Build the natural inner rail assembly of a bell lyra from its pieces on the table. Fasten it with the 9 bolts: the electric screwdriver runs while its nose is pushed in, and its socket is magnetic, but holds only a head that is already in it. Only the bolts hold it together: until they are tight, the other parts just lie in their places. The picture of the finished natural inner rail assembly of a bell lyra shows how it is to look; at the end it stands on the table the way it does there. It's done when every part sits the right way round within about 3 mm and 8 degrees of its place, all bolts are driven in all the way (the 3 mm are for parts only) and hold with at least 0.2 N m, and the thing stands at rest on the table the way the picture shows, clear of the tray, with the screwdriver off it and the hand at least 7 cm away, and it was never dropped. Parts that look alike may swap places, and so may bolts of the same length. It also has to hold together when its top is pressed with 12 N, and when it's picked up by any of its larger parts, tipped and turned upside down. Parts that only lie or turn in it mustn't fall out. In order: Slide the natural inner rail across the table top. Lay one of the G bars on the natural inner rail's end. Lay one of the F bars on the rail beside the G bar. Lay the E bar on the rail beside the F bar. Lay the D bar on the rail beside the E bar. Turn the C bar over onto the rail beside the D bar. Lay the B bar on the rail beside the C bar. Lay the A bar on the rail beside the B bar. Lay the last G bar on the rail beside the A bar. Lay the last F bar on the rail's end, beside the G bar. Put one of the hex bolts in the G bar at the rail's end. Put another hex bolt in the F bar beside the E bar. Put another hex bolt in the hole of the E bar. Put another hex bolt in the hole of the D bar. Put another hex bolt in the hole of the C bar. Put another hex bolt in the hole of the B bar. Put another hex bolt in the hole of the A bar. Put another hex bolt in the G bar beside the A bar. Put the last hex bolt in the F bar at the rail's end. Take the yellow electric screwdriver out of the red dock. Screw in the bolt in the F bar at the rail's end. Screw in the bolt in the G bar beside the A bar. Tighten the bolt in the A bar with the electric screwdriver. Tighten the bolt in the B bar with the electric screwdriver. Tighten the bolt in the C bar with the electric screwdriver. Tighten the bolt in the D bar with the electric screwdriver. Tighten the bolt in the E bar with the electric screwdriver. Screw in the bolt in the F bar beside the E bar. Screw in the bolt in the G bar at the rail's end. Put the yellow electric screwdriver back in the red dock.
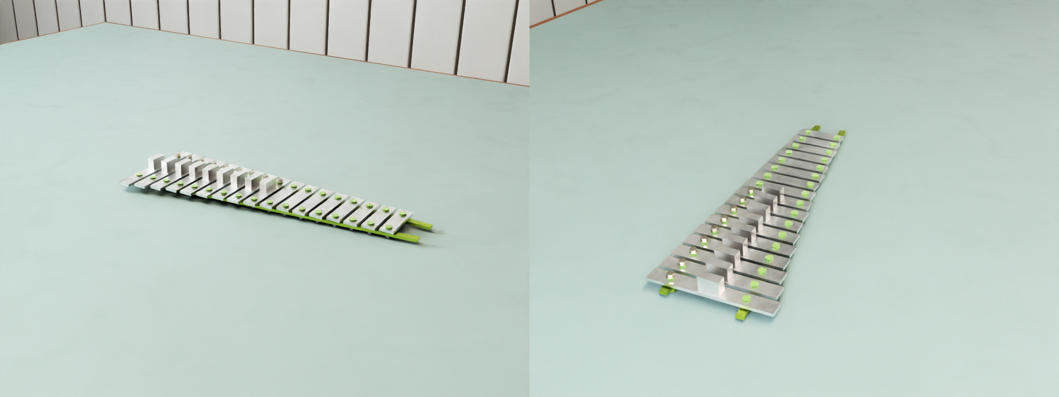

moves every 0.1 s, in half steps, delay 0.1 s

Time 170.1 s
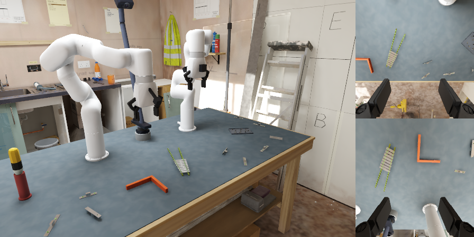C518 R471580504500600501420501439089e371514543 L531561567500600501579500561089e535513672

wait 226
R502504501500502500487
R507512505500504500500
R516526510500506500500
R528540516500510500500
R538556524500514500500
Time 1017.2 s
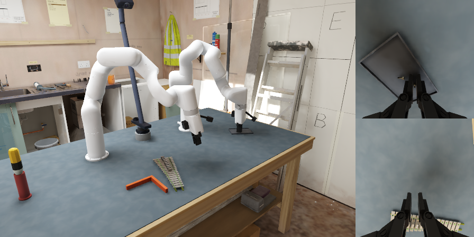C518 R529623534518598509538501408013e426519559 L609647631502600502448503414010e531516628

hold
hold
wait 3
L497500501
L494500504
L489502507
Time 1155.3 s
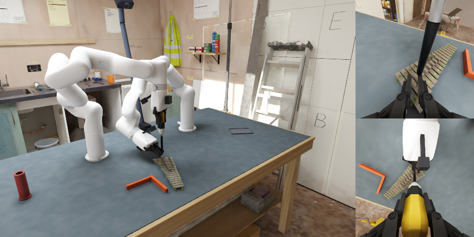C518 R486595537499600499537501593032e383523515 L480639537579543456455491411012e472536628

R532512530501482498500e537494505
R518510515500492500500
R509504505501496498500
R503500503
hold
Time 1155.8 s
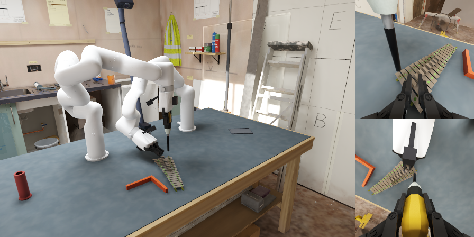C518 R491598541500600499528501596032e389522516 L481639537579543456455491411012e472536628

hold
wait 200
R500500500
R500502500 L500502500
R500508500 L500504500
R499512502 L500506500
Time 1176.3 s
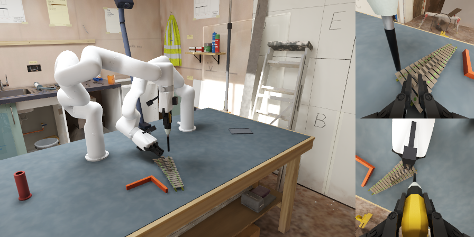C518 R491598541500600499528501596032e389522516 L481639537579543456455491411012e472536628

R499516502 L500506500
R500516500 L500508500
R500516500 L498508499
R500512500 L500506500
R499510502e504502495 L500504500
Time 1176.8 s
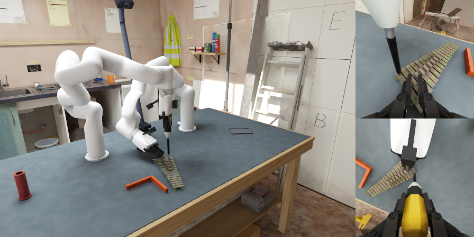C518 R491603542500600499528501596032e389521516 L480641537579543456455491411012e471538627

R500510500 L502506501
R500508500
R500506500 L503508503
R498506499
R498506499
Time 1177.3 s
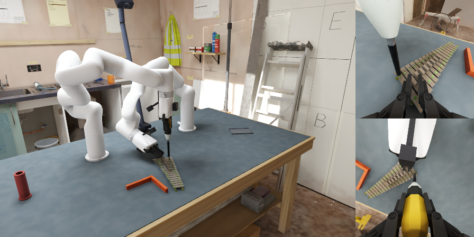C518 R491605542500600499528501596032e390522516 L480641537579543456455491411012e471538627

R496510499
R496510501
R496512501
R496512501
hold
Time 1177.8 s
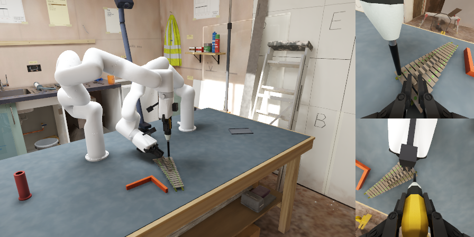C518 R491606542501600499528501596032e390521516 L480641537579543456455491411012e471538627

R496508499
hold
hold
hold
R496510501
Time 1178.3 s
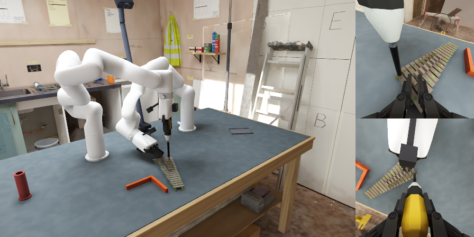C518 R491607542501600499528501596032e390522516 L480641537579543456455491411012e471538627

hold
hold
hold
hold
hold
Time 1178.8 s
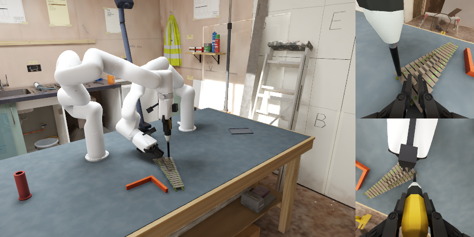C518 R491607542501600499528501596032e390522516 L480641537579543456455491411012e471538627

hold
hold
hold
hold
hold
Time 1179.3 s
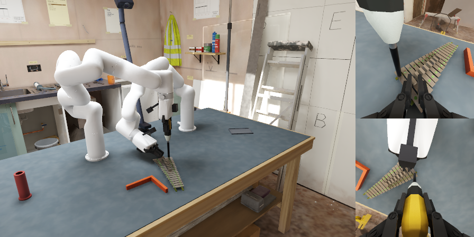C518 R491607542501600499528501596032e390522516 L480641537579543456455491411012e471538627

hold
hold
hold
hold
hold
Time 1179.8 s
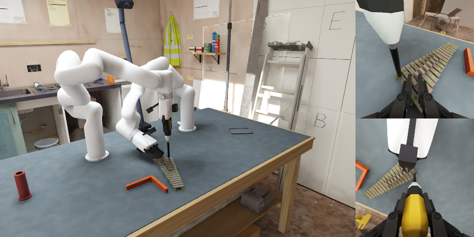C518 R491607542501600499528501596032e390522516 L480641537579543456455491411012e471538627

hold
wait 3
L503510503
L503512503
R496510501
hold
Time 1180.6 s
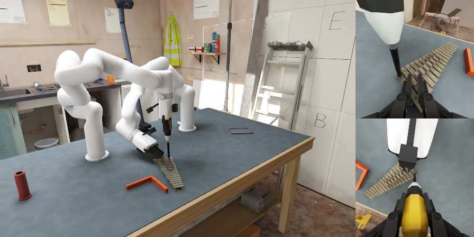C518 R491607542501600499528501596032e390522516 L480641537579542456455491411012e471538627

R496510501
R496510499
hold
R496510501
R496510501
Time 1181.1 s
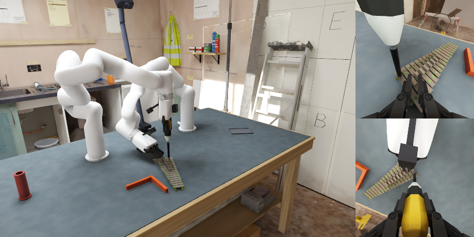C518 R491608541501600499528501596032e390521516 L480641537579542456455491411012e471538627

hold
hold
hold
hold
hold
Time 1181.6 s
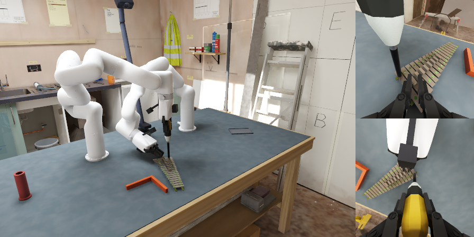C518 R491608542501600499527501596032e390521516 L480641537579542456455491411012e471538627

hold
hold
hold
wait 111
R496506499
R498502499
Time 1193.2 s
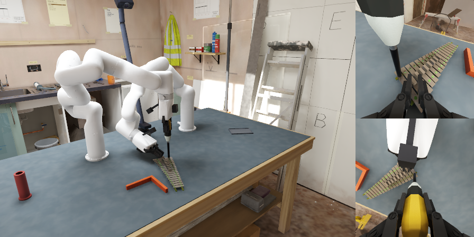C518 R491608542501600499528501596032e390521516 L480641537579542456455491411012e471538627

R500498500
R499496502
R499492502
R500486500e501502496
R501482496 L501510503
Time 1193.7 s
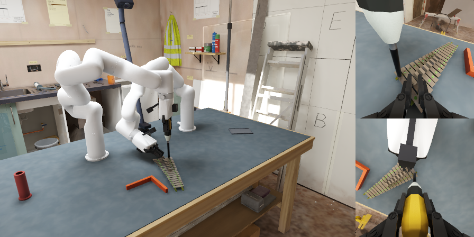C518 R491607542501600499528501596032e390521516 L480641537579542456455491411012e471538627

R502486494 L501506503
R503492492 L502502501
R504494489 L501498498
R503496486 L502496494
R503498486 L505494487
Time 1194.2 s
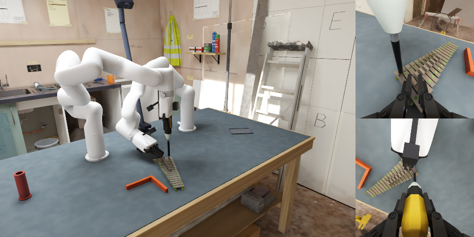C518 R491604540500600499528501596032e389522516 L480641537579543456455491411012e471538627

R504498489 L506496483
L505500485
R501498498 L503504491
R501500498 L502504494
R501502498 L503506499
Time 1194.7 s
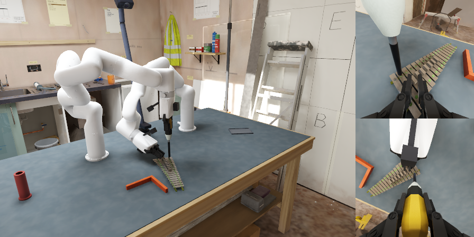C518 R492604538500600499528501596032e390522516 L482641534579543456455491411012e472539625

R500504500 L500506500
R500504500 L499506502
R500504500 L501508503
R499506502e502504494
R497506501
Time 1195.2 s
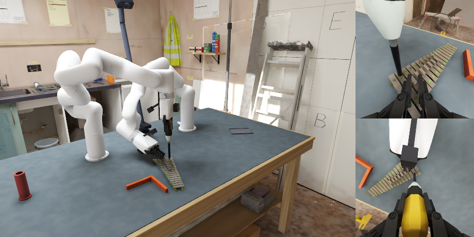C518 R492606537500600499528501596032e390522515 L482641533579543456455491411012e471539625

R496506499
R496508499
R496510501
R496510501499500502500
R496510499
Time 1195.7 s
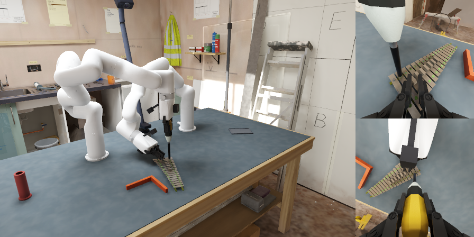C518 R492606537501600499528501596032e390522515 L482641533579543456455491411012e471539625

R496510499
hold
hold
hold
hold
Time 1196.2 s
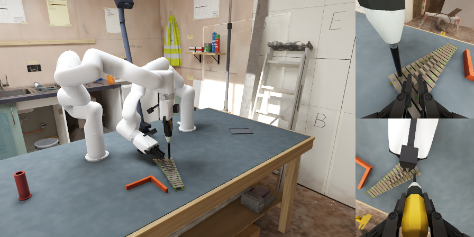C518 R492607537500600499528501596032e390522515 L482641533579542456455491411012e471539625

hold
hold
hold
hold
hold
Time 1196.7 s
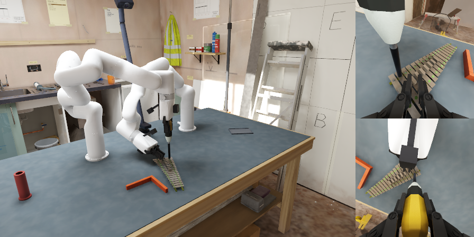C518 R492607537500600499528501596032e390522515 L482641533579542456455491411012e471539625

hold
hold
hold
hold
hold
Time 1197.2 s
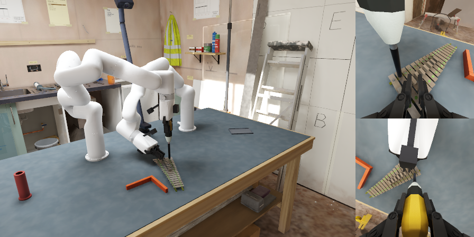C518 R492607537500600499528501596032e390522515 L482641533579542456455491411012e471539625

hold
hold
hold
hold
hold
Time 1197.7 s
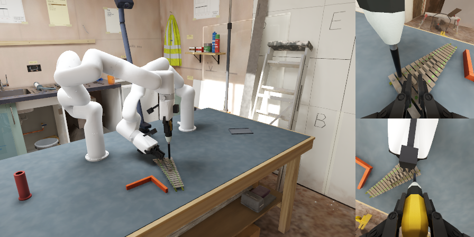C518 R492607537500600499528501596032e390522515 L482641533579542456455491411012e471539625

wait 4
L501510504
R496508501 L501512504
R496510501
hold
R496510499
hold
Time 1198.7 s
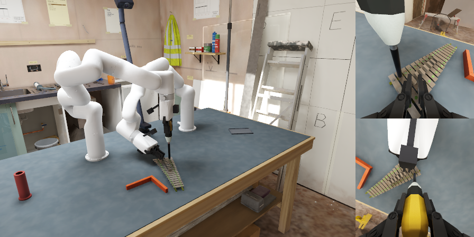C518 R492607537500600499528501596032e390522515 L482641533579542456455491411012e471539625

R496510499
hold
R496510501
hold
R496510501
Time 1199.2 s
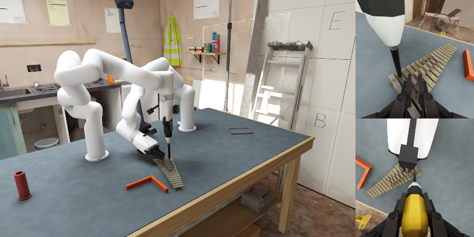C518 R492608538500600499528501596032e390522515 L482641533579542456455491411012e471539625

hold
R496510499
hold
hold
hold
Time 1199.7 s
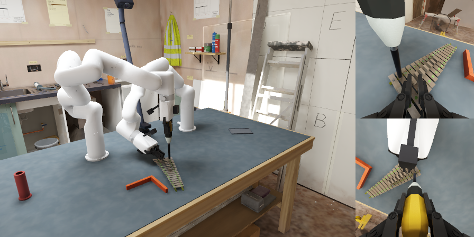C518 R492608537500600499527501596032e390522515 L482641533579542456455491411012e471539625

hold
hold
hold
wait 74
R496508501
R496506501
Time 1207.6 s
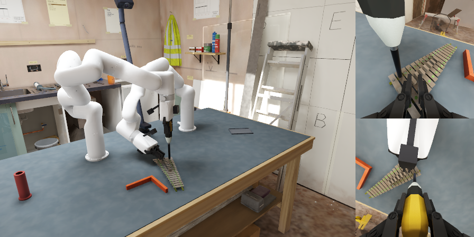C518 R492608537500600499528501596032e390522515 L482641533579542456455491411012e471539625

R498502499
R498500499
R500496500
R500492500
R501488498
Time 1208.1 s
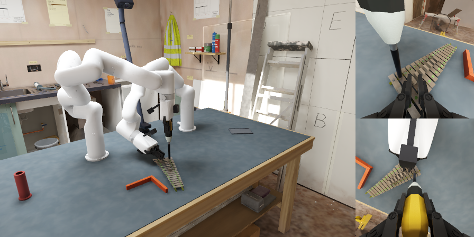C518 R492607537500600499528501596032e390522516 L482641533579542456455491411012e471539625

R501482498
R501482496 L501508503
R503490492 L501504503
R505494487 L501500498
R502498488 L501496496
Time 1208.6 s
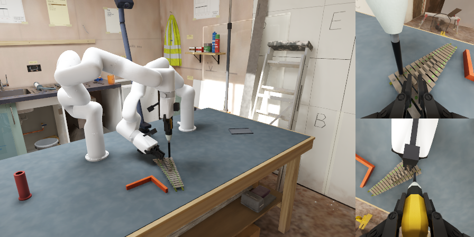C518 R492604536500600499528501596032e390522516 L482641533579543456455491411012e471539625

R502498488e501504492 L503494491
R504498489 L505496485
R503498492 L508500484
R501498498 L506504489
L503504492
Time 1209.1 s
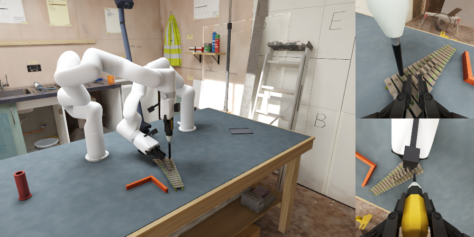C518 R493604533500600499528501596032e390522515 L483640530579543456455491411012e472539624

R501500498 L501504498
R500502500 L500504500
R500504500 L499506502
R498506499 L499508502
R498506499
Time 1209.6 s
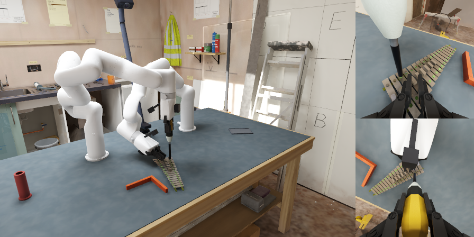C518 R493605533500600499528501596032e390522515 L484641529579543456455491411012e472540623

R498506499 L499510504
R496508499
R496510499
R496512501
R496512501
